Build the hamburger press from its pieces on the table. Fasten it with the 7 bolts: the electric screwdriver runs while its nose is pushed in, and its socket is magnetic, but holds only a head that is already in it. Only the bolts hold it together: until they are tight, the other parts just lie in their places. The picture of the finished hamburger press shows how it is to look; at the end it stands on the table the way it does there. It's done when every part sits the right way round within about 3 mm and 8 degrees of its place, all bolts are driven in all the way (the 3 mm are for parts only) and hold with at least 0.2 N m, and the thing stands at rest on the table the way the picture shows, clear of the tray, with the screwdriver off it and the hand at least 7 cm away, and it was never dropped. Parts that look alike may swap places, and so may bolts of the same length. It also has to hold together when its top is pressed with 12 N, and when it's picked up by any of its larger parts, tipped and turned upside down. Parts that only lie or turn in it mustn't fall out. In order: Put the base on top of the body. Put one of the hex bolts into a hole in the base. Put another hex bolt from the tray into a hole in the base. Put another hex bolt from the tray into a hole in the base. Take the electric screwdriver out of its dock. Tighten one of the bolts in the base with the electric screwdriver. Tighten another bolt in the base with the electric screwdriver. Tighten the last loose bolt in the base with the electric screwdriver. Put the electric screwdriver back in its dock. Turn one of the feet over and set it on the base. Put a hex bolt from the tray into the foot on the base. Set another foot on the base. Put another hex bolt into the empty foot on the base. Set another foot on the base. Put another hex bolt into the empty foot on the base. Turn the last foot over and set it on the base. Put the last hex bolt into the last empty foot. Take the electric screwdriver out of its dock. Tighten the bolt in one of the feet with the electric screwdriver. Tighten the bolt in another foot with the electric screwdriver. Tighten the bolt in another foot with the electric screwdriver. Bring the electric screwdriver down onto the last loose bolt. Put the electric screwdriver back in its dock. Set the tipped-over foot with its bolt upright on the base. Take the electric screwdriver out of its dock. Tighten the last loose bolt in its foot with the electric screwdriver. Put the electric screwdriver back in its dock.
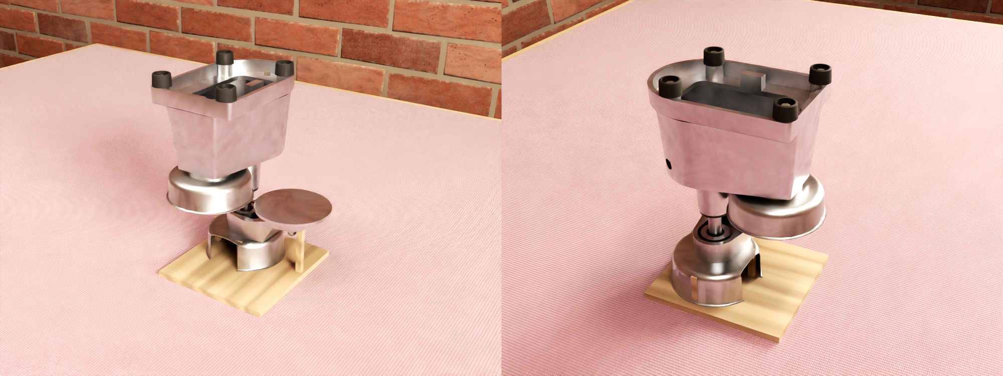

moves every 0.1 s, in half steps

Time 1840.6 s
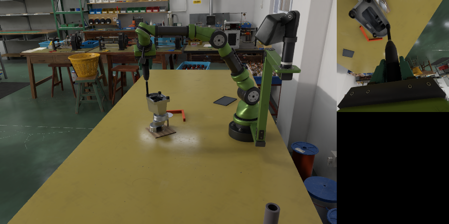C523 R471577572493581558401500488037e552541542

R500510500
hold
hold
hold
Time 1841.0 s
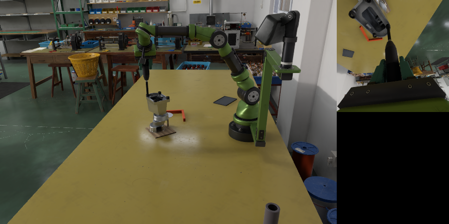C523 R471577572493581558401500488037e552541542

R498510501
R498512501
hold
R500510500
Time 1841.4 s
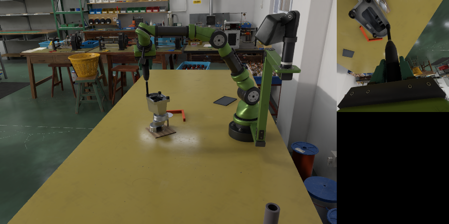C523 R471577572493581558401500488037e552541542

hold
hold
hold
Re500504477
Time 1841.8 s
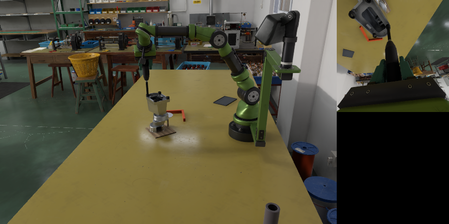C523 R471577572493581558401500489037e552541542

hold
hold
hold
R498510501
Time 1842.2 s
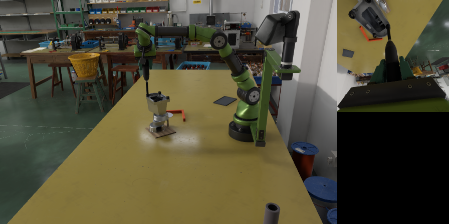C523 R471577572493581558401500489037e552541539

R500512500
R500512500
R500512500
hold
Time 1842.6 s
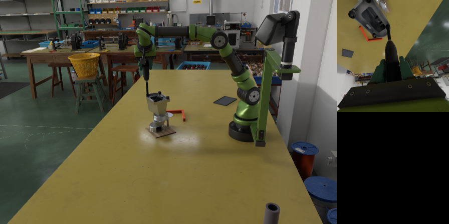C523 R471577572492581558401499488037e553541539

hold
R498514501
hold
hold
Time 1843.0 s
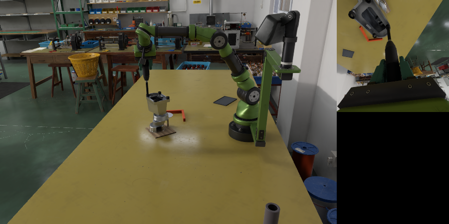C523 R471577572493581558401500488037e552541539

hold
R500512500
hold
hold
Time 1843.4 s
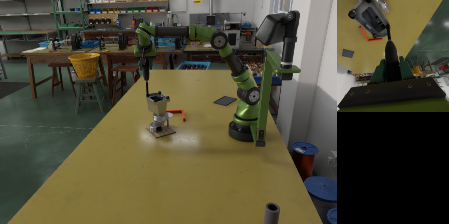C523 R471577572493581558401499488037e552541539

hold
hold
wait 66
R498510501
R498508501499498498500
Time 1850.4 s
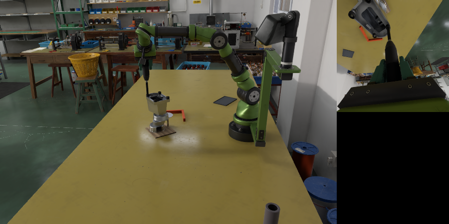C523 R471577572493581558401500488037e552541539

R498506501500496500500
R500504500500494500500
R499500498500494500500
R499498498502496499500
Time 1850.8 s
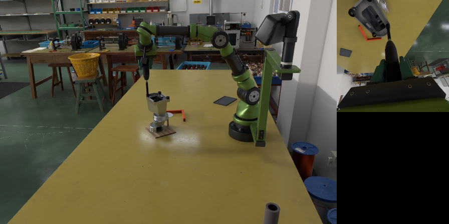C523 R471576572490581558401499484037e554540540

R499496498502496499500
R498492501
R500488503
R500484500
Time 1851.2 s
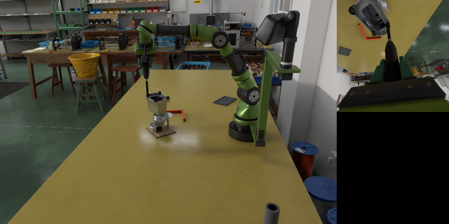C523 R471575572490581558401500483037e553541540

R502486499
R500488500
R500490500
R500492500
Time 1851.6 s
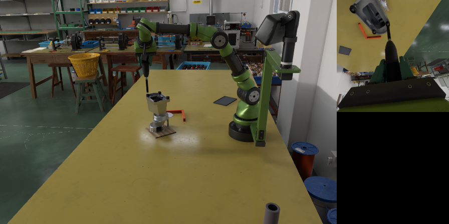C523 R471572572490581558401500483037e553541540

hold
hold
hold
hold
Re501502489
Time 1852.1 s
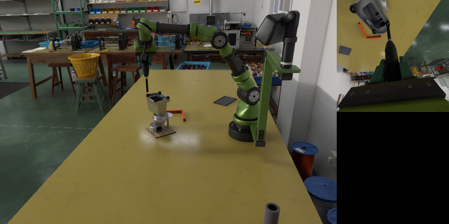C523 R471572572490581558401500483037e553541540

hold
hold
hold
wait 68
R500496500
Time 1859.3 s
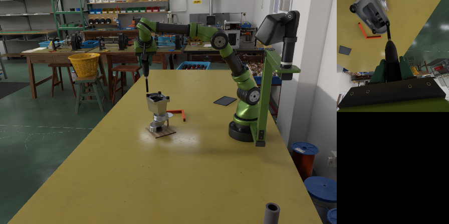C523 R471572572490581558401500483037e553541538

R502492499
R503488495499496498500
R506484488499492498500
R514484476499486496500
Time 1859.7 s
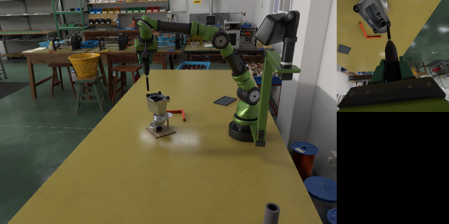C523 R472570570488581557402501479037e554541538

R519488464499478493500
R525492449498468488500
R532498435499462486500
R540506422499454483500
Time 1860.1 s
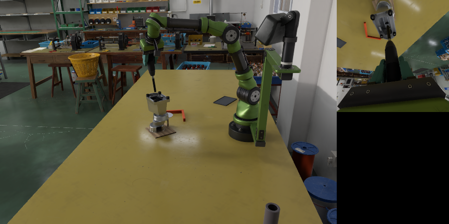C523 R478569558482583552412509454037e563536538

R545514415498448481500
R545516409498448481500
R543514406498448481500
R544514408499446483500
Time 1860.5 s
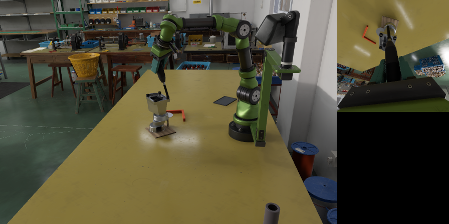C523 R488572538474587542439519423037e575532539

R546514411497446484500
R547516408497446484500
R545516407497446484500
R547518405497448487500
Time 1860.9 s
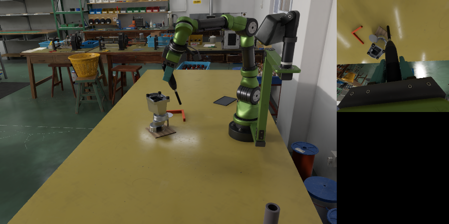C523 R497576520470590530474523406037e582530541

R548520407497448487500
R549518409497446487500
R551514410496446488500
R551512410496448488500
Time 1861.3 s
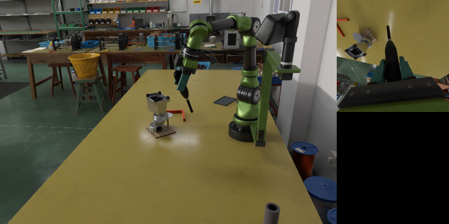C523 R508580499469594515516521404037e585530542

R550512406496448488500
R550516406494448489500
R549518409495448491500
R549516411494448492500
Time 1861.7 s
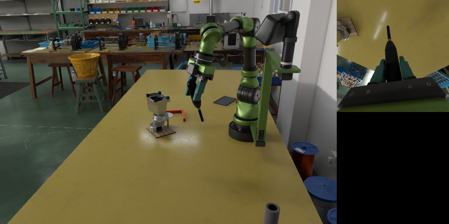C523 R519584479473596500554515417037e584530539

R548512410491448492500
R548510410491448492500
R549512409492448493500e474508477
R551512410491450495500
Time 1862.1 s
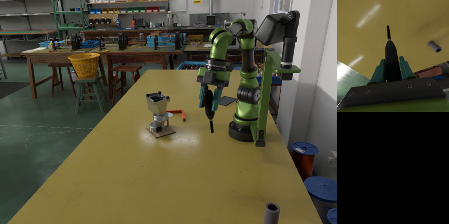C523 R532587456483597483586506449037e580532534

R548512413489450493500
R551514410488450494500
R552516409486452496500
R554516410485452494500e463522463
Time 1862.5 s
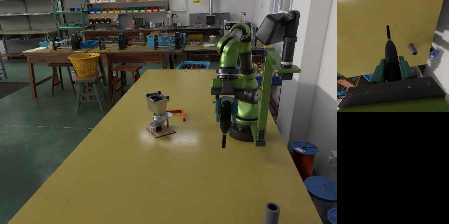C523 R543591436496595470599499485037e575535527

R554514410485452494500
R552512412483454495500
R556512411483454495500
R555512412481456495500e460544447
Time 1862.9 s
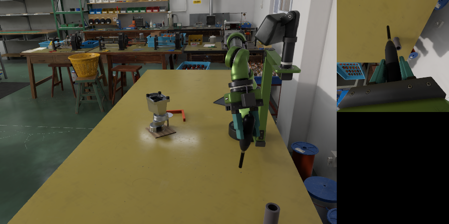C523 R556594416513591460598496521037e566541516

R553512413481458495500
R545510419481460495500e462558443
R545510425482464497500
R535508438485472497500e477556449
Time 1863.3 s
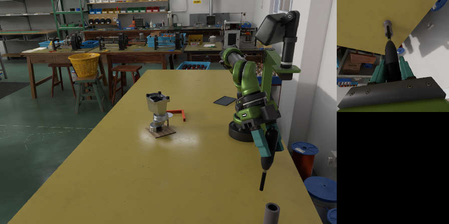C523 R567597399528584454587498549037e559553504

R528506452487476497500
R515502465490484498500
R511500478494492499500e496526480
R505498491497496500500
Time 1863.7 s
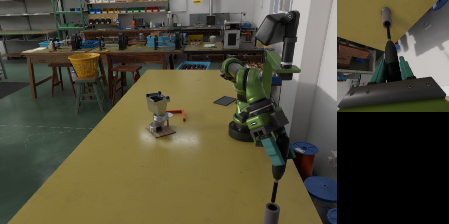C523 R570597392534581453581500558037e557562496

hold
R500498500
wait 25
R500500500
R500504500
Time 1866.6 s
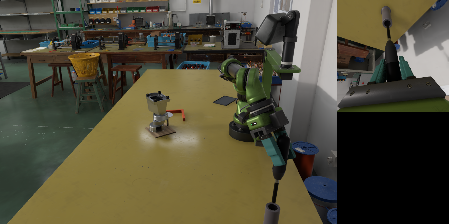C523 R570598392534581453581500559037e557563496

R500512500
R499520498
R499532498499500498500
R498542501
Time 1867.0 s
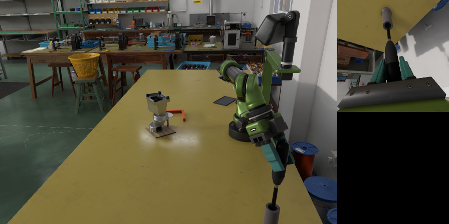C523 R570602391535581452581500559037e555564496

R498548501502500499500
R500552500
R500552500
R498550501
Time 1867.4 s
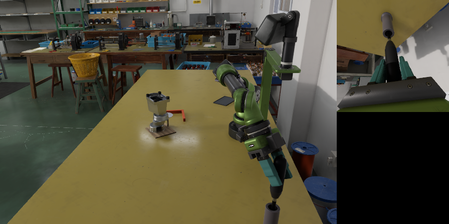C523 R570613391535581453581499559037e552566496

R498546501
R500538500
R500528500
R500520500
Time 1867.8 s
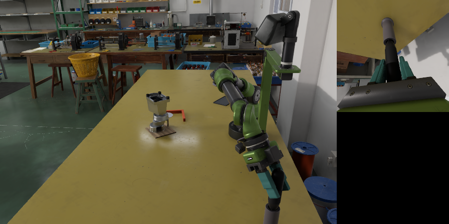C523 R570623391535581453581499558037e550569496

R501512502
R501506502
R502504499
hold
R502504499500500500523
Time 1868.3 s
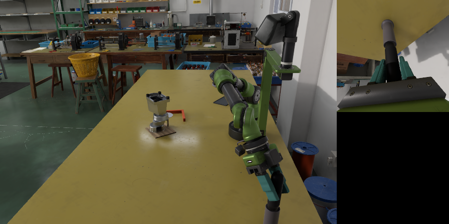C523 R570625392535581453581499558037e550569496

hold
hold
hold
hold
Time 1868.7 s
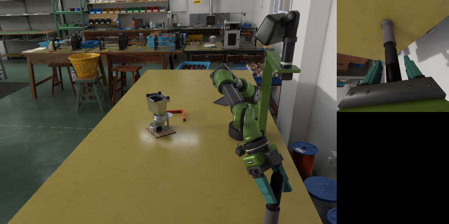C523 R570625392535581453581499558060e550569496

R500500500
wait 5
Re524478498
hold
hold
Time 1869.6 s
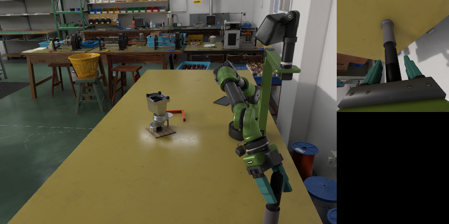C523 R570625392535581453581499558060e553567495

R497500500
R497496503
R495490507
R492484509
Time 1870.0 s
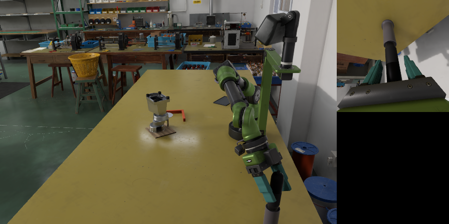C523 R570625392535581453581499558060e553566496

R490478513
R488470517
R485464523
R483458527
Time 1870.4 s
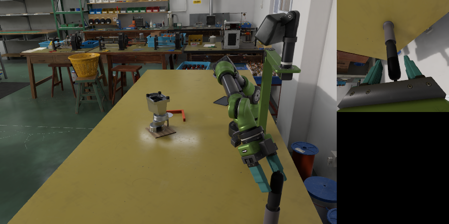C523 R567618396535581453581499558060e552562500

R482454525
R485458523
R485464520
R488470517
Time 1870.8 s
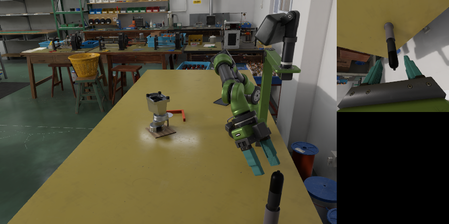C523 R563609401535581453581499558060e551557506

R490476513
R493484508
R495492504
hold
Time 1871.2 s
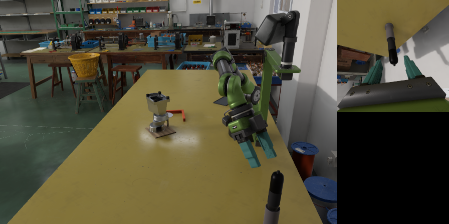C523 R561605403535581453581499558060e551556507

hold
hold
hold
hold
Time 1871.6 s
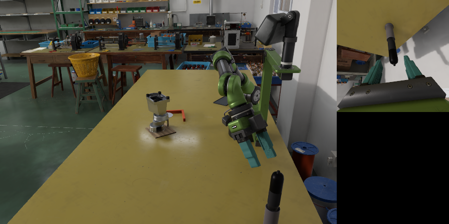C523 R561605403535581453581499558060e551556507

hold
hold
hold
hold
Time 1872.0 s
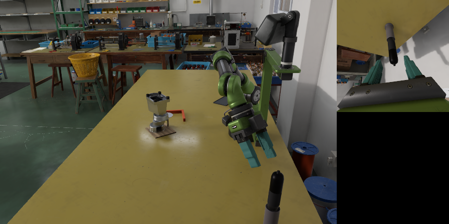C523 R561605403535581453581499558060e551556507

done
